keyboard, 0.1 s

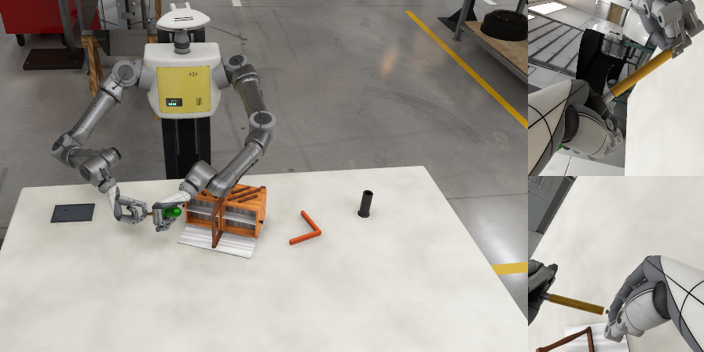R -348 1181 1323, 96 27 2, -19 73 -65, 0, tips 19 44 123, 20 56 124, 7 47 75, -11 45 67. L -271 1156 1202, -6 75 -66, 89 34 31, 0, tips 23 -65 115, 22 -42 71, 6 -40 72, -11 -39 64. Base. Camera 1333, 3 60 80, 100 -5 0

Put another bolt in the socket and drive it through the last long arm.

R> r1 s1 k1 e1 j1
